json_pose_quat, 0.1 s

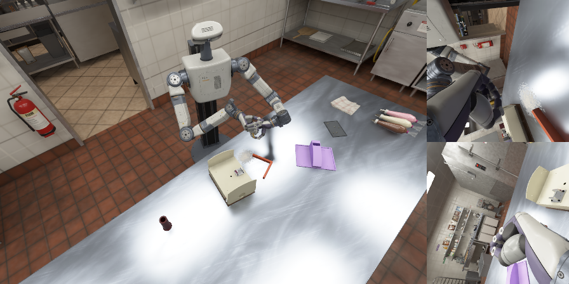R 540 139 283, 59 78 19, 81 -55 -21, 0, tips 15 31 122, 20 38 121, 4 34 118, -10 38 74, -22 37 73. L 481 137 98, 44 -71 -54, 86 52 2, 0, tips 17 -39 106, 19 -52 108, 7 -43 71, -10 -40 63, -22 -40 56. Base. Camera 1245 -323 1075, -64 17 -75, 32 94 -7
{"right": {"position": [0.540, 0.139, 0.283], "rotation": [0.419, -0.595, -0.220, -0.649], "gripper": 0.000, "thumb": [0.015, 0.031, 0.122], "index": [0.020, 0.038, 0.121], "middle": [0.004, 0.034, 0.118], "ring": [-0.010, 0.038, 0.074], "little": [-0.022, 0.037, 0.073]}, "left": {"position": [0.481, 0.137, 0.098], "rotation": [0.419, 0.436, 0.763, -0.227], "gripper": 0.000, "thumb": [0.017, -0.039, 0.106], "index": [0.019, -0.052, 0.108], "middle": [0.007, -0.043, 0.071], "ring": [-0.010, -0.040, 0.063], "little": [-0.022, -0.040, 0.056]}, "base": [0.000, 0.000, 0.000]}

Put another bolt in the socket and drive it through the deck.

{"right": {"position": [0.540, 0.139, 0.282], "rotation": [0.419, -0.597, -0.219, -0.648], "thumb": [0.017, 0.047, 0.117], "index": [0.016, 0.026, 0.112], "middle": [0.004, 0.033, 0.118], "ring": [-0.010, 0.040, 0.066], "little": [-0.022, 0.039, 0.059]}, "left": {"position": [0.481, 0.136, 0.098], "thumb": [0.017, -0.039, 0.105], "index": [0.019, -0.050, 0.107], "middle": [0.007, -0.043, 0.070], "ring": [-0.010, -0.040, 0.062], "little": [-0.021, -0.040, 0.057]}}
